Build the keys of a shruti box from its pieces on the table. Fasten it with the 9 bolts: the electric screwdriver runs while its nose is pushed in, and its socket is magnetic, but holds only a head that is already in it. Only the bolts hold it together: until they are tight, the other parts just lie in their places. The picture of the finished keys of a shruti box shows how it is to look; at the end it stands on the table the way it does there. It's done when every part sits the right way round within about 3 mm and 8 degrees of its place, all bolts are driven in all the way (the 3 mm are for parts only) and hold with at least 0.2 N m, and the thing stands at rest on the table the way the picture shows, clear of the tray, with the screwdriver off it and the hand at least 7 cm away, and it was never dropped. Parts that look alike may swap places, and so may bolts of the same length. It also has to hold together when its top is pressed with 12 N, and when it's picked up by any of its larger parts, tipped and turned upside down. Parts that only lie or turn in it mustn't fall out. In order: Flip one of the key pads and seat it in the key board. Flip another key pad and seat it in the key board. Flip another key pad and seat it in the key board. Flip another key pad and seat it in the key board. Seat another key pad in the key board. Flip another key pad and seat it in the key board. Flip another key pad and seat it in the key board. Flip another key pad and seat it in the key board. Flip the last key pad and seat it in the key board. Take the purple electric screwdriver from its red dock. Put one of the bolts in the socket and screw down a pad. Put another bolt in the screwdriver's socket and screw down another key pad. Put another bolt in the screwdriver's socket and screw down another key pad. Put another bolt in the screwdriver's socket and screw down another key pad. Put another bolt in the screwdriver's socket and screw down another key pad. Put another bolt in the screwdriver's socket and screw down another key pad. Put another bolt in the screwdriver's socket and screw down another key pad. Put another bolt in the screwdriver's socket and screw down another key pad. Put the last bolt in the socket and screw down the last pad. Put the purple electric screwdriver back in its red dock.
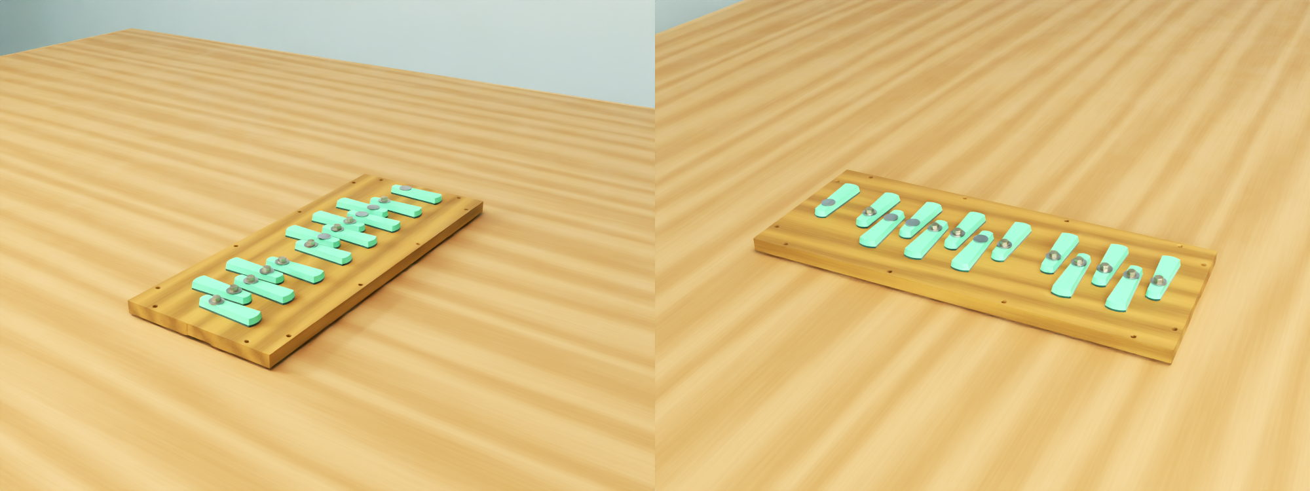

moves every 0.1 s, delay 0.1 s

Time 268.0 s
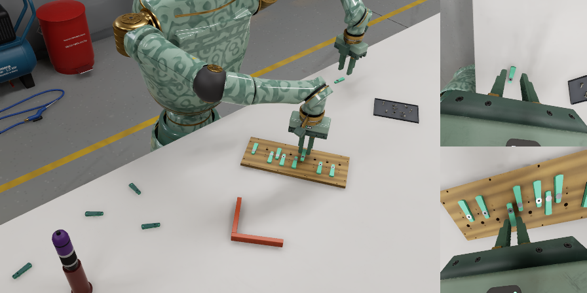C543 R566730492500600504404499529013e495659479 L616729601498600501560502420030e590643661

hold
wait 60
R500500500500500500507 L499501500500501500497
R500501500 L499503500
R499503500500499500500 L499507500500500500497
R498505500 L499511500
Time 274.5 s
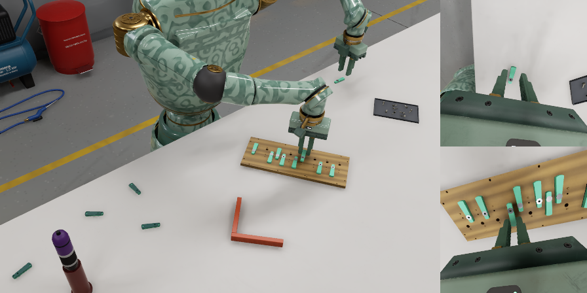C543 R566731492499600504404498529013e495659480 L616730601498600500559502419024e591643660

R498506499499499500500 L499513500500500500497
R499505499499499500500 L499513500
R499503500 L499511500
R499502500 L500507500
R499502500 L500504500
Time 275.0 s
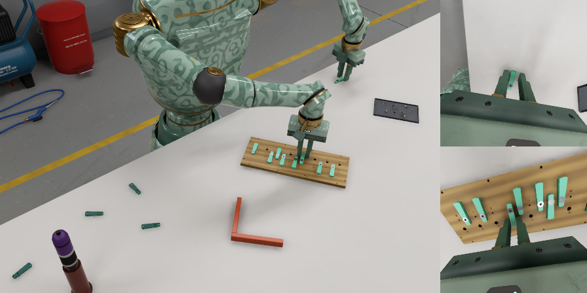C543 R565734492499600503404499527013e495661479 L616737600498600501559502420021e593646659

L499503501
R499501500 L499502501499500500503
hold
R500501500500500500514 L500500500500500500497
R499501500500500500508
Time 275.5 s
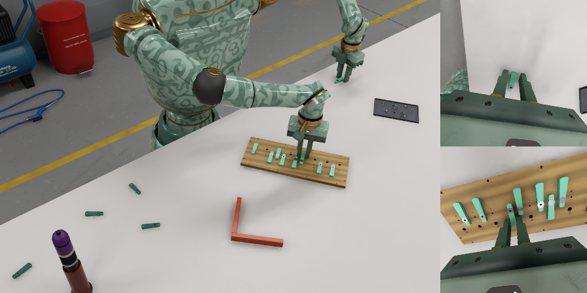C543 R565734492500600503404499528021e495661479 L616738601498600500559501420021e593646659

L500500500500500500497
hold
L500500500500500500497
hold
L500500500500500500497
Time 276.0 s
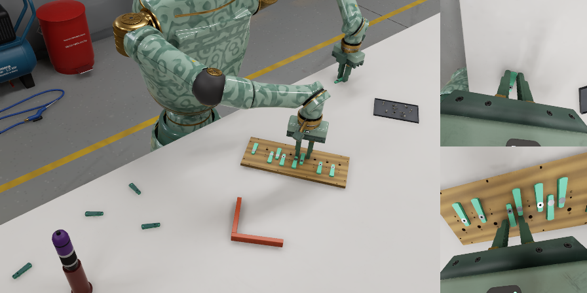C543 R565734492500600503404499528021e495661479 L616738601498600500559501420015e593646659

hold
L500500500500500500497
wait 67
L499500500500500500496
R500498500 L500498501500500500504
R500495500 L500494501
R500488501 L500488500
R498483500 L499483497
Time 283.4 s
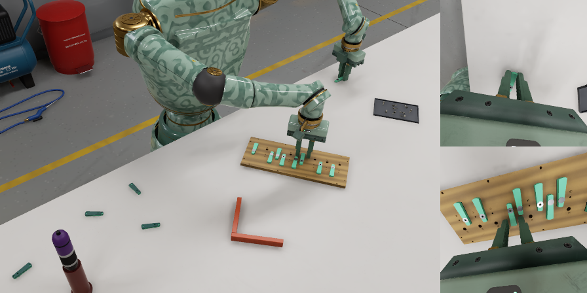C543 R565732492500600503404499528021e495660479 L616735601498600500559501419013e592645659

R491482499500498500500 L498481491500498500500
R483483497500496500500 L495482482500497500500
R473487492500493500500e477486480 L492487470500495500500
R463491489500491501509 L490492461500494500500
R455495488501489501500 L490495455500493500500
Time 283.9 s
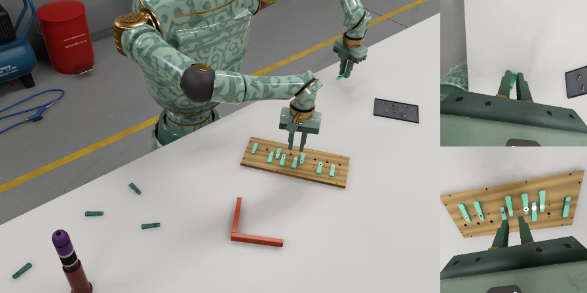C543 R554724489500600502402499519026e485653470 L613728589498600500565501424013e596650655

R451497488501488501500 L489497452500492500500
R450497487501488501500 L489498451500492500500
R450498486500488501500 L488498451500492500500e517537457
R450499485500489501500 L488497451500492499500
R449499485500489501500 L488496450500492499500
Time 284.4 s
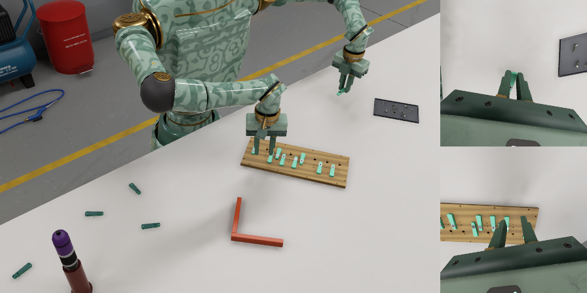C543 R529723482499600502400499498030e461652458 L607726563498600500575502434013e606670635

R449499486501488501500 L489497450500492500500
R450497487501488501500 L489496450500492500500
R451497487500488501500 L488496450499492499500
R452497486500488501500 L487496450499492499500
R452497485500488501500 L487497451499492500500
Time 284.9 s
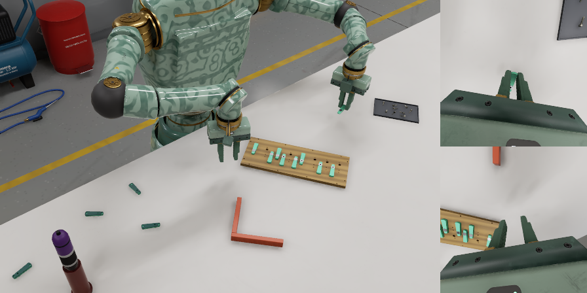C543 R506722475499600502402499478030e439653455 L602725539498600500583502444013e609677612

R451498485500488501500 L487497451499492500500
R451498486500488501500 L488496451499491500500
R451498486501488501500 L489496449499491500500
R451498486501488501500 L489497449499492500500
R450498487500488501500 L489497449499492500500
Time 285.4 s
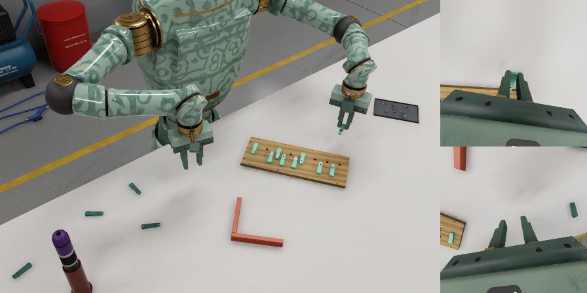C543 R478720467498600502410499456030e405655463 L595723509498600500591502459013e603677580

R450497487500489501500 L489498451499492499500
R450497487500489501500 L491500454499493499500
R452498487500489500500 L493505462499494500500
R455500489500489500500 L494509471498495500500
R463505491500491501500 L496514483
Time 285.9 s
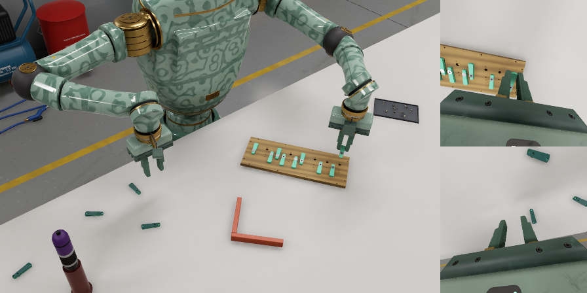C543 R455720461498600502420499440030e385656476 L591724488498600500595502470013e593675561

R472510493500494501500 L499516493499499500500
R484515495500496501500 L501515498
R493516498 L501510500
R497514500
R499509501 L500501501
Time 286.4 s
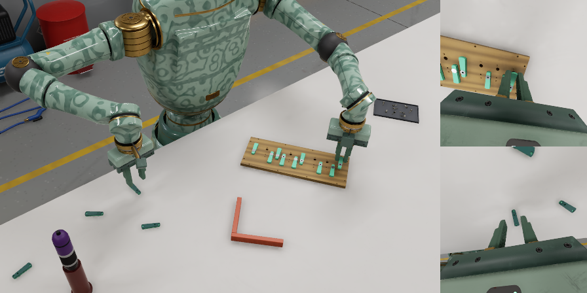C543 R444727458496600502426499433030e378657484 L590730485498600499596502471013e588678557

R500504501
R500501501
hold
hold
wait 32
R500501500500500500497 L500500501500499500507
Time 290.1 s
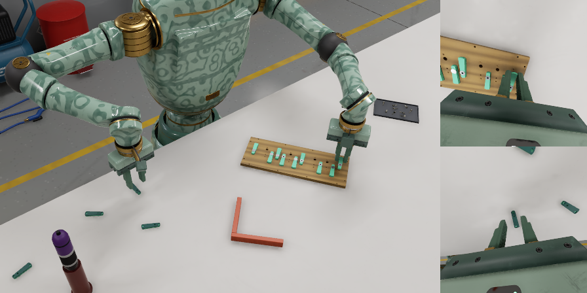C543 R444728458496600502426498433030e378657484 L590730485498600499596502471013e588678557

R499503500 L500502501
R499506500500500500497 L500504501
R499510500 L500506501499499499500
R500513500500500499497 L500507501
R500513500 L500506501499499500500
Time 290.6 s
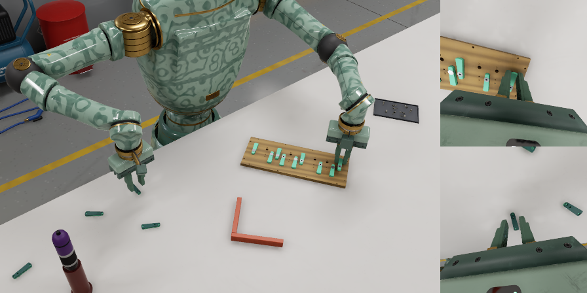C543 R444732458497600502426499433021e379657483 L590733485499600498596501473013e588679558

R500511500500500500496 L500504501
R499508500 L500503501
R499505500
R500503500 L499501500
hold
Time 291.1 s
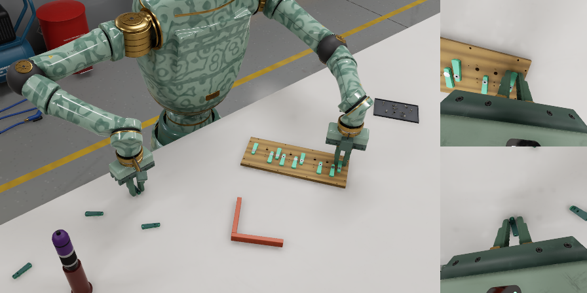C543 R444737457497600502426499433017e380658482 L590734485498600498596501473013e588680558

L499501501
R500499501499500500497 L499501501500500500514
L499501501500500500508
R500500500500500500497
R500500500500500500497
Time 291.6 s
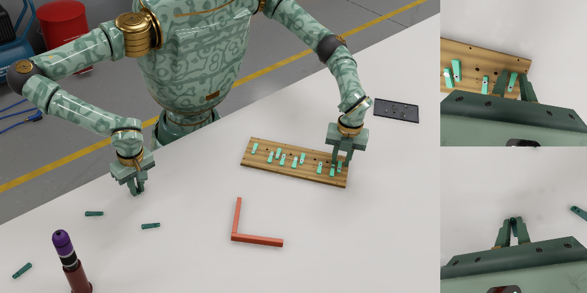C543 R444737457497600501426499433013e380658482 L590734485498600498596501473021e588680558

L501501500
R500499500500500500497
hold
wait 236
R500499501500500500497 L501500500
R500496501500500500504 L501497500
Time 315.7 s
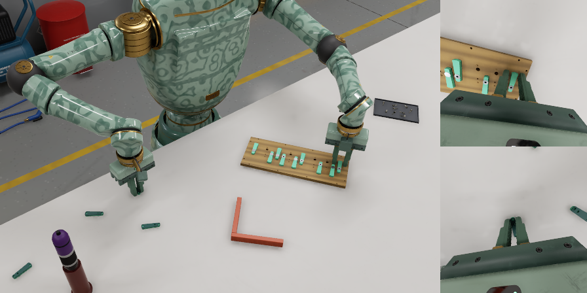C543 R444737457497600502426499433011e380658482 L590734485498600498596501473021e588680558

R500491501 L500492500500500500500
R500485501 L499486501
R503481502502501498500 L498481502499498501500
R510478505504502496500 L495478503497495504500
R521477510507504493500 L490477506495491509509
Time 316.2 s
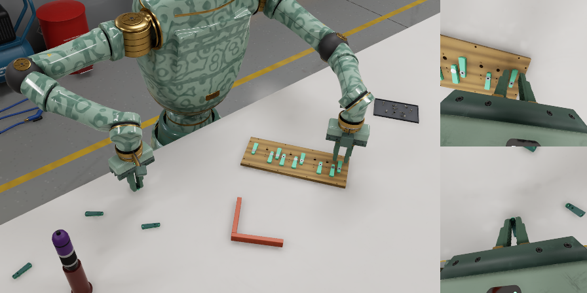C543 R445730458499600503425501434011e378657483 L590728485497600497597502475021e591677559

R533479515510507489500 L485478509493486514500
R541480518513509486500 L481478512492481518500
R545481520515509484500 L477478514492479521500
R548480522517509483500 L475477514492479524500
R549480523518510483500 L474476514493479526500
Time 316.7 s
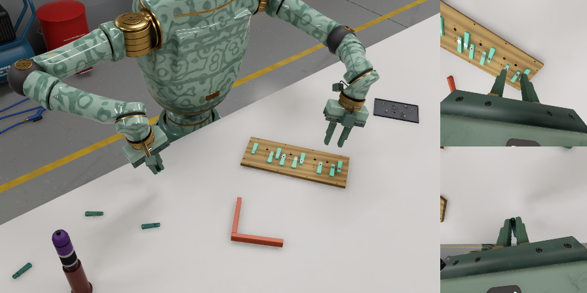C543 R465719467522595523421531448011e383657478 L580716491473594478596528503030e600680574

R549479523518510484500 L475476514495480527500
R549478524519509484500e514498487 L475477515497481527500e507516531
R548477523519508484500 L476477515498483528500
R547476521519508485500 L476477515499484529500
R547477521521508486500 L476476515500485530500
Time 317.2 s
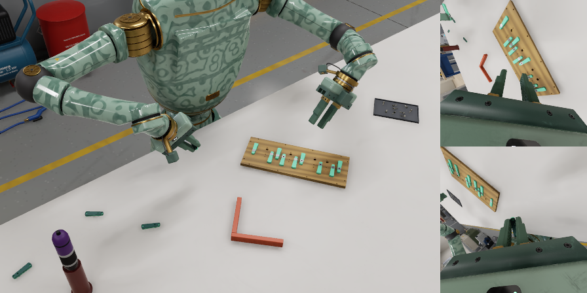C543 R490707479551573546428565477011e391656471 L567704498444571457566569529030e604687591

R547477520521507486500 L476475516501486531500
R547477520521506486500 L477474516501488532500
R547477521521506486500 L477474516502490532500
R547476520522505487500e528523487 L478474516503492532500
R547476520522504487500e531535490 L478474516504493533500
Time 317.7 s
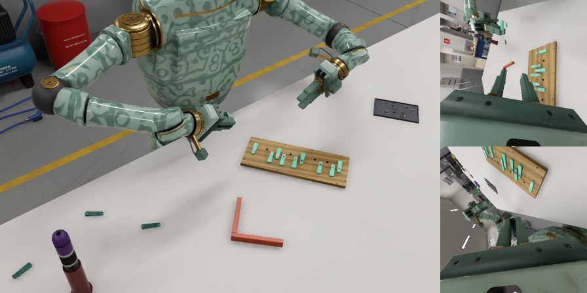C543 R515694489570537561445582513011e405662463 L554690506426536443512590541030e602694606

R545477519521503487500 L478475514504495532500
R542479518519503489500 L480479511503497528500
R537483517516502491500e531541501 L481483506502498522500
R529489515511502494500 L482489501502499515500
R520494512506502497500e519523503 L484494498501500508500
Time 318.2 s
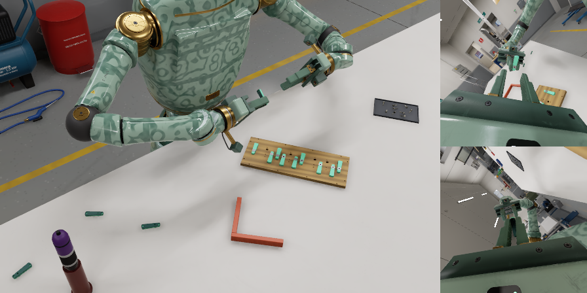C543 R536683499576503565461581542011e421682462 L544679511421502439467583545030e597702612

R512497508502501499500 L489497497
R507499505 L493499497500500501500
hold
R500500501
hold
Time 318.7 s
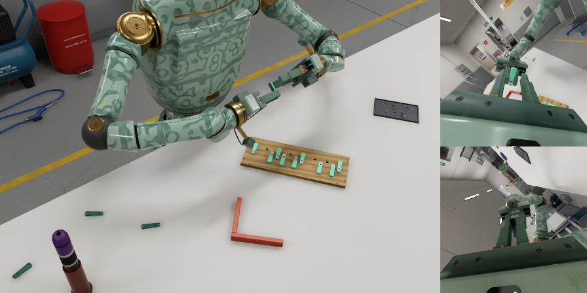C543 R541682502577499564462581546011e425685462 L540678509421498439463580546030e596703610

hold
hold
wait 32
L497500499
L495500497
L492499495
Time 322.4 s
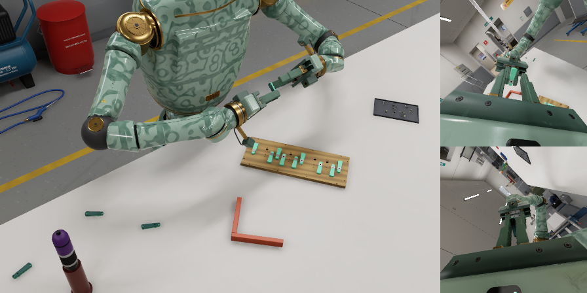C543 R541682502577499564462581546011e425685462 L539678509421498439463580546030e596704609

L491499495500500501500
L491500495
L493500495
L496500497
L497499499
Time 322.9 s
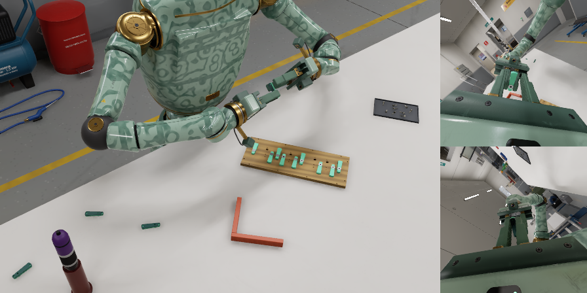C543 R541682502577499564462581546011e425685462 L535678506421498439462580546030e595705606

L498499500
hold
L500500500499500500479
hold
hold
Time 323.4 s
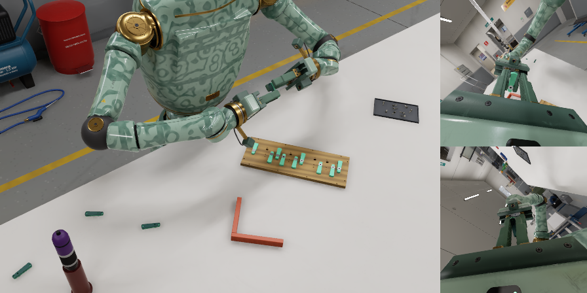C543 R541682502577499564462581546011e425685462 L535678506421497439462580546013e595705605

hold
hold
L500499501500500500496
L500499501500500500504
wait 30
R500500500500500500514
R500500500500500500513
hold
R498499500 L501500501
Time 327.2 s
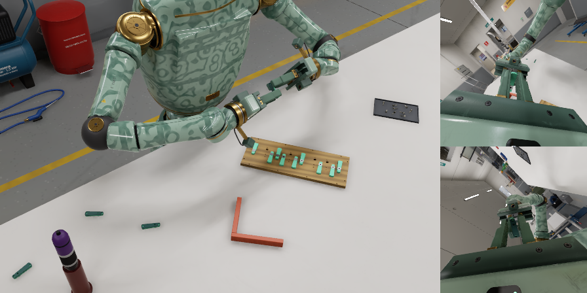C543 R541682502577499564462581546024e425685462 L535678506421497439462580546013e594705605

R496499498e496505503 L503501502500500498500
R491500494 L507504501500501494500
R484501491500500502500e484502505 L511508500498501489500
R476503486501500507500e477495504 L514514497497501481500
R469507483502501513506e471489505 L517519493496502474500
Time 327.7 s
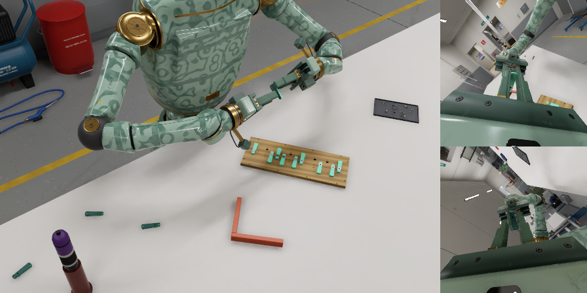C543 R536683498577501564460580546024e418685464 L539681506420505440472585544013e597701606

R463511480503502518500e466483506 L520521490496505469500
R458514477503502523500 L521523488497506468500
R455516476503503526500 L522524488497508467500
R453517476503505526500 L523523488497510468500
R452516476503506526500 L523523489498512468500
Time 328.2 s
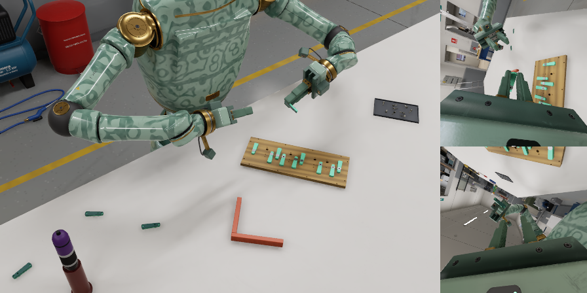C543 R516690486575527561437557552030e399672468 L550693500428545447527589538013e603691595

R451515476503507526500 L523523489499513469500
R451516476502508526500 L523522489500515470500
R451517476501510526500 L523521490501517470500
R452516476501511525500 L523521490502518471500
R453515475500512525500 L524521491503519472500
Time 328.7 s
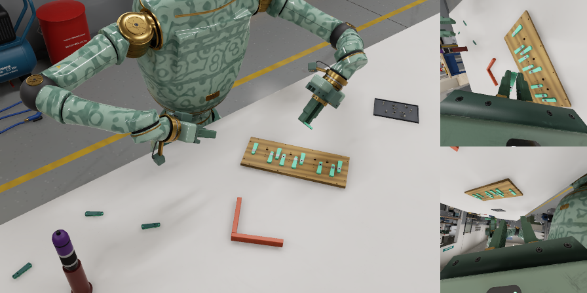C543 R490699473564557551427523565030e386660476 L562706495450579464578559521013e603681581

R453516475500513524500 L524520490505520474500
R452515474499513523500 L524519490506521475500
R450514474498514523500 L523519490508522476500
R450514475497515523500 L523519491509522478500e482494469
R451514476496517522500 L519520493508519481500
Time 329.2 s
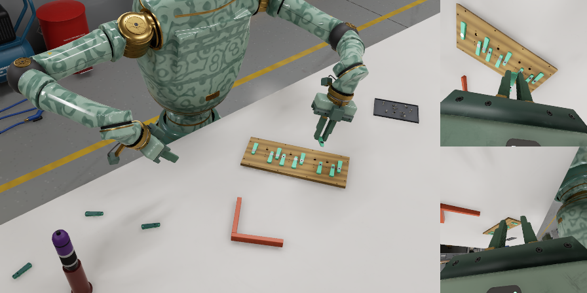C543 R465707459545581536442496581030e379654482 L576717490481597488598518490013e596675564

R451514474495517521500 L515521495507514486500
R450514474494518520500 L510521497505509491500
R450515473493518519500 L504520498502505495500
R451515474492518518500 L500517499
R452513475492518517500e495497507 L499512500
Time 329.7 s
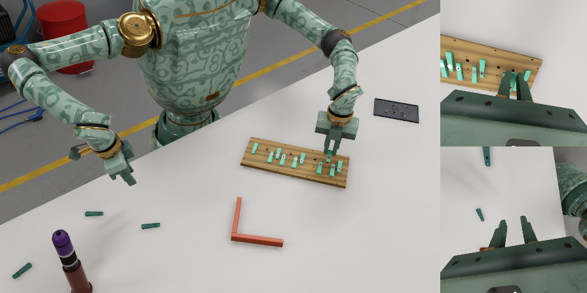C543 R438715445522596516474490596030e375649488 L582728488499600499596501472013e591678559

R458514479492516515500 L499506501
R467517483493512511500
R479520489495508507500
R489520494497504504500 L500500500
R496516498499502502500
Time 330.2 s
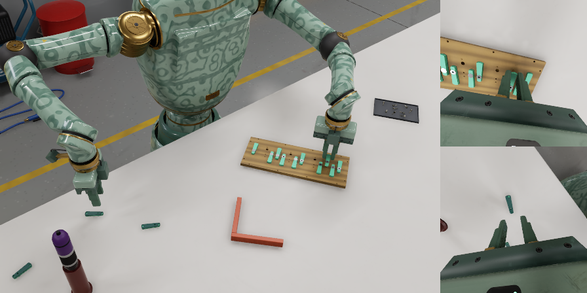C543 R421723436505600503497497600030e374649489 L582730488499600499596501472013e590679559

R498511500
R499505501
R500501501
hold
hold
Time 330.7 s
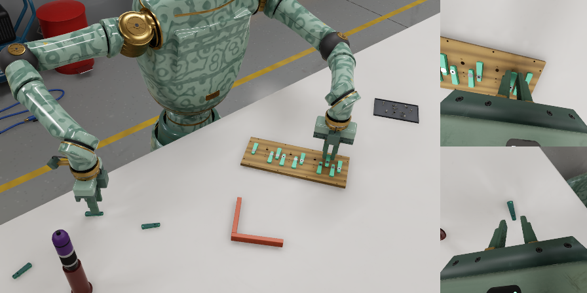C543 R420728436503600502499498600030e375650488 L582731488499600499596501472013e590679559

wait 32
R500500500499500500497 L500500500500500500507
R500502500 L500501500
R500505500500500500497 L500503500
R500509500 L500505500
R499513500500500500497 L501506500
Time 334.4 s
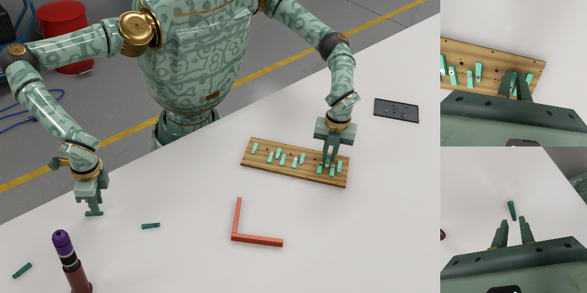C543 R420731435503600502499498600024e375650487 L582732488499600499596501472013e590679559

R499514500 L501505500
R499512501500500500497 L500504500
R500508501 L499503500
R501505500 L499503501
R500503500 L499502501
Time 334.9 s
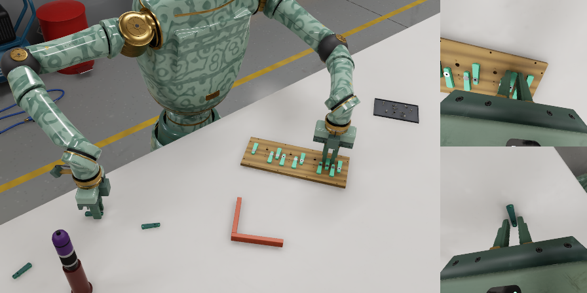C543 R420736435503600502499498600018e376652486 L582734487499600499596501472013e589680559

R500502501 L499502501
R500501501
hold
hold
R500499500500500500497 L500501500500500500514
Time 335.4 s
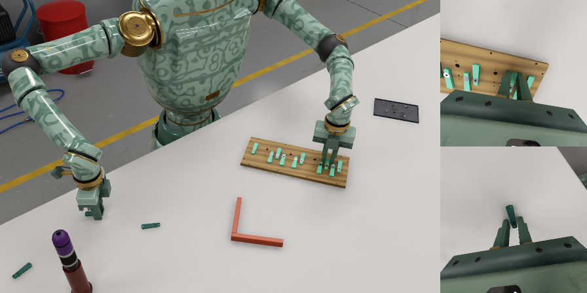C543 R420737435503600502499498600018e376652486 L582734488499600499596501472013e589681559

L500501500500500500508
R500500500500500500497
R500500500500500500497
hold
R500499501500500500497
